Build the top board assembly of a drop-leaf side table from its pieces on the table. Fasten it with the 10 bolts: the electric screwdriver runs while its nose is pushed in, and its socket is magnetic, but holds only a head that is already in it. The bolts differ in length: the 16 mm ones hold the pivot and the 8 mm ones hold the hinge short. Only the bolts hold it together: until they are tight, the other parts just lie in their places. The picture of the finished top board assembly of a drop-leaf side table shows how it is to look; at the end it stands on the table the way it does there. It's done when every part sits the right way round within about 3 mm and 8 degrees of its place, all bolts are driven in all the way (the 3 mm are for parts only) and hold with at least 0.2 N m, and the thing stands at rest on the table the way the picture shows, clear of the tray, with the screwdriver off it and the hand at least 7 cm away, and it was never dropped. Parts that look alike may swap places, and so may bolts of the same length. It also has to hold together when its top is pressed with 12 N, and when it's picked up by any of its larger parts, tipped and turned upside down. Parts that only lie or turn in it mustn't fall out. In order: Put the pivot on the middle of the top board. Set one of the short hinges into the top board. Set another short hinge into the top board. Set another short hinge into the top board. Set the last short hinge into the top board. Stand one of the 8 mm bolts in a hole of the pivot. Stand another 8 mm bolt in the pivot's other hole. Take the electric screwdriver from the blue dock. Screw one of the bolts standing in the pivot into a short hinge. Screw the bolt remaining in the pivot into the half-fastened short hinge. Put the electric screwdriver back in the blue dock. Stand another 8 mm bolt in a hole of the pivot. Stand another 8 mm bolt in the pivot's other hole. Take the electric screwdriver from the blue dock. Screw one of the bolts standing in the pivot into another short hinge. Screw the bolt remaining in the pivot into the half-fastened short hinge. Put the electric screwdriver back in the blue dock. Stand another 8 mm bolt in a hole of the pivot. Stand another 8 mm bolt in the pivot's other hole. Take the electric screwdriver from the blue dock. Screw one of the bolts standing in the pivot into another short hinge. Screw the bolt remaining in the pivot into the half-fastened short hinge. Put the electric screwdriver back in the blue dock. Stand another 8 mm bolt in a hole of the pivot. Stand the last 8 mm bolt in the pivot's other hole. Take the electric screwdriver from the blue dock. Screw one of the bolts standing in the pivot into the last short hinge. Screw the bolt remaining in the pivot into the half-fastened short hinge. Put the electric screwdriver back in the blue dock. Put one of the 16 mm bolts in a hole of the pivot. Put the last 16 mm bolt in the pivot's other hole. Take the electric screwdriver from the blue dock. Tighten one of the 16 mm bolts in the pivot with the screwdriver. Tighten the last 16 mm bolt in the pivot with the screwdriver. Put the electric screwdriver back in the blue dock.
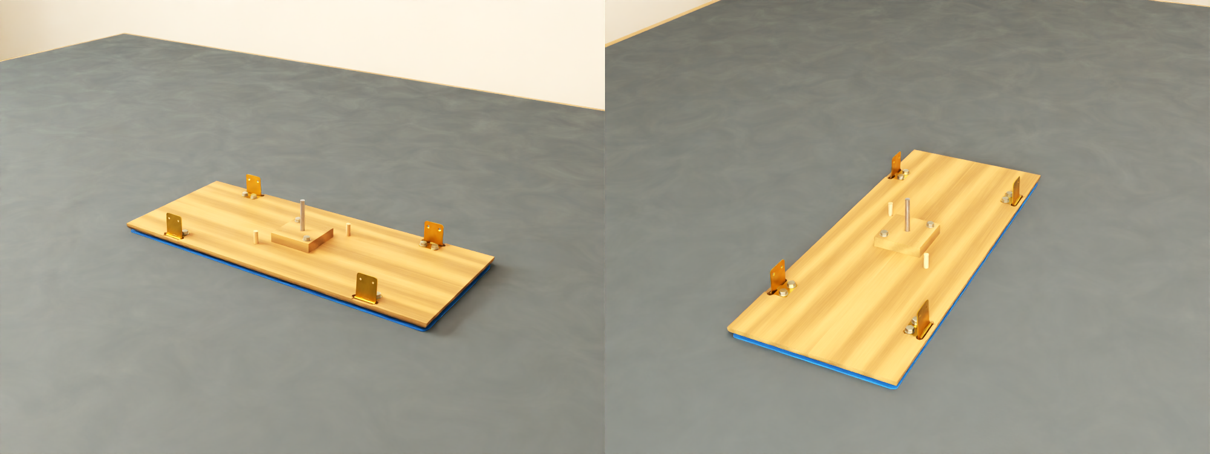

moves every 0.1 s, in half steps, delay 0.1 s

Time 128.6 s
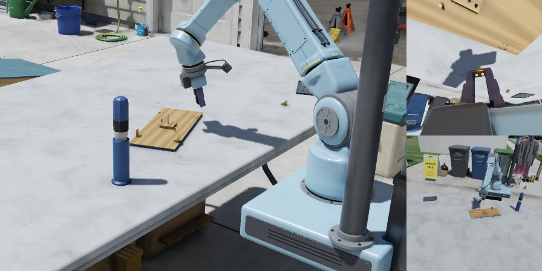C522 R503652689520598507470500595017e538551641

R447502537495534538500
R448504541496534537500
R445506541499534537500
R445506541502534534500
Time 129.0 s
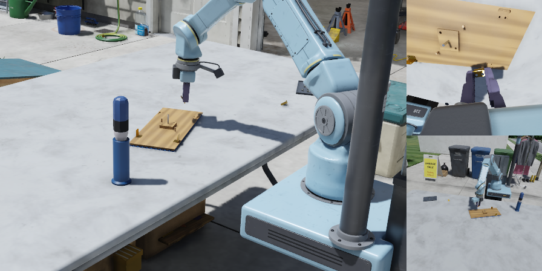C522 R491652698493600500495500600017e542556649

R444504539503530530500
R444506537503524527500
R454508535504520521500
R464514529504516516500
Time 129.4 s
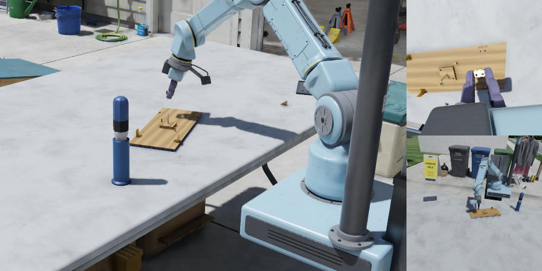C522 R478653706471595505517500599017e543562654

R478522515503508509500
R490520504501504504500
hold
R500504500
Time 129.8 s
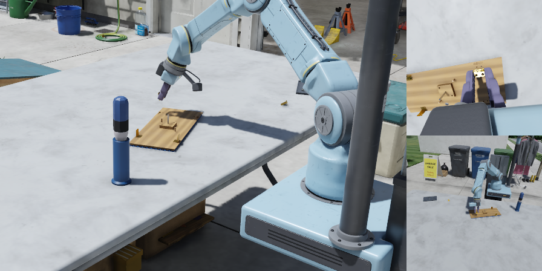C522 R473656711463592509525500597017e542567657

hold
hold
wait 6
R500504500501500501500
R499514499504500510500
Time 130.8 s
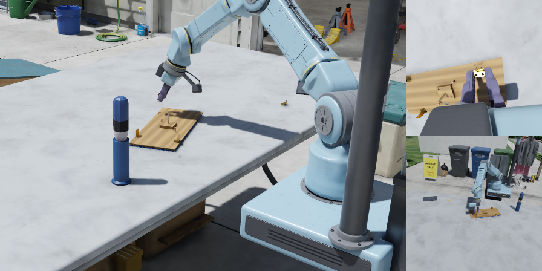C522 R473656711463592510525500597017e542567657

R499526499505500517500
R500530497506500521500
R500526497507500519500
R501522499504500513500
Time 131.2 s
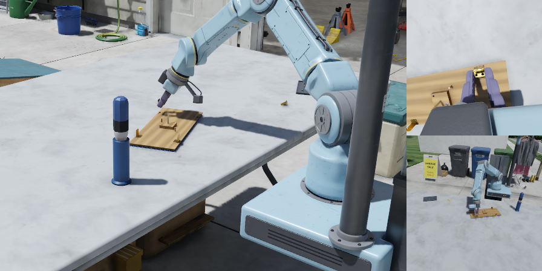C522 R473662710452587513525499597017e547569660

R500516500
R500508500
hold
hold
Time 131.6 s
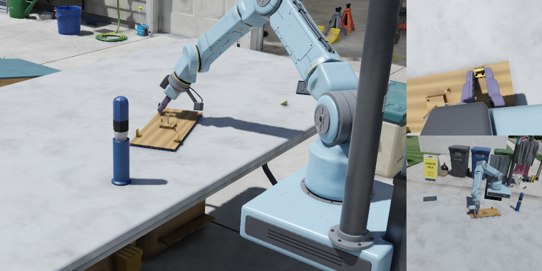C522 R473665710449585514525499597017e550571663

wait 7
R500502500
R500506500
R500508500
R500508500
R501506501
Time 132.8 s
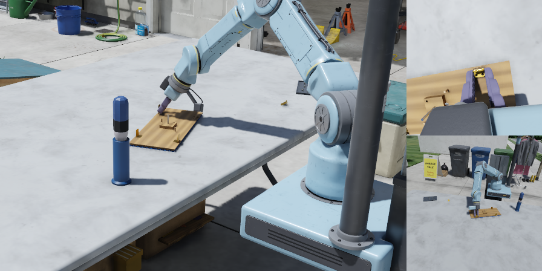C522 R473666710449585514525499597017e550572663

R501506501
R500506500
R500508500
R500500500
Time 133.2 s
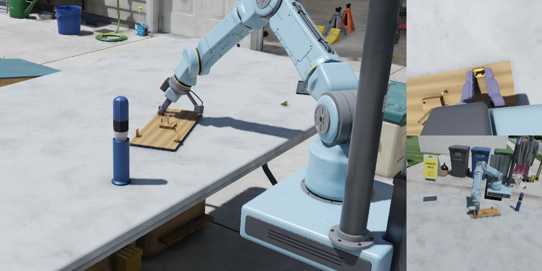C522 R473667710449585514525499597017e550573664

hold
hold
hold
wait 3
R500500500500500500514
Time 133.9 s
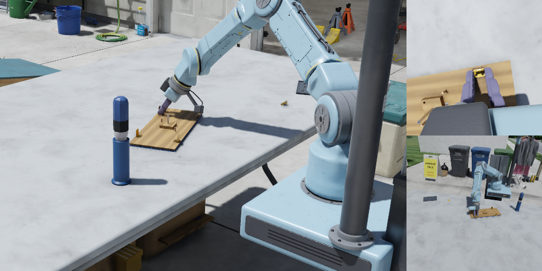C522 R473667710449585514525499597017e550573664

R500500500500500500505
hold
hold
hold
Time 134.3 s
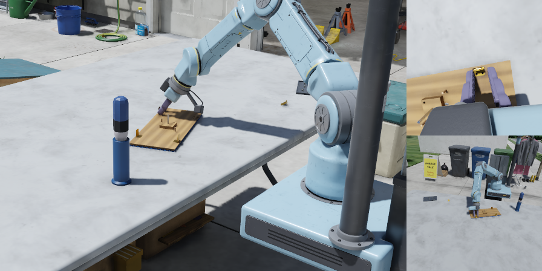C522 R473667710449585514525499597022e550573664

R499500499
R497500497
R494496497
R493494501
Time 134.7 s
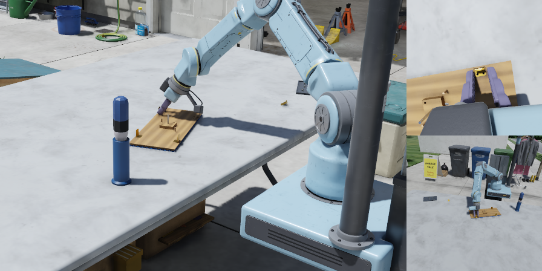C522 R472666710449585514525499597022e549573664

R493496501
R496500498
R499500496
hold
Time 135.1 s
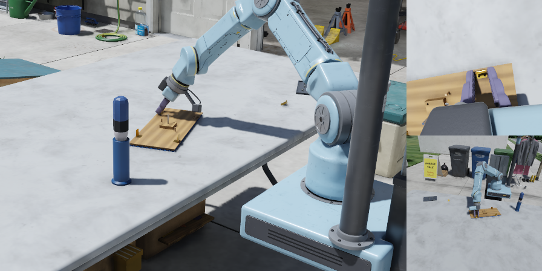C522 R471666710449585514525499597022e549573663

R499500499
hold
R501500501
R503500506
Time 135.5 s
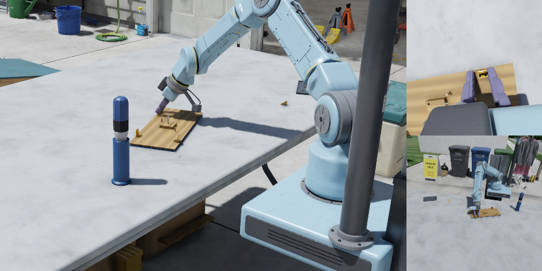C522 R471666709449585514525499597022e548572663

R503500506
R501500504
R501500504
hold
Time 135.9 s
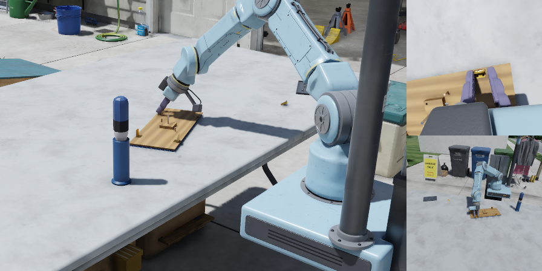C522 R472666710449585514525499597022e549573664

R501500501
hold
R500500500
R499500496
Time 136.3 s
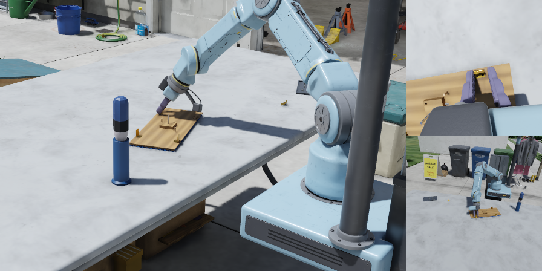C522 R472666711449585514525499597022e549573664

R499498496
R500494497
R501484499
R501476499
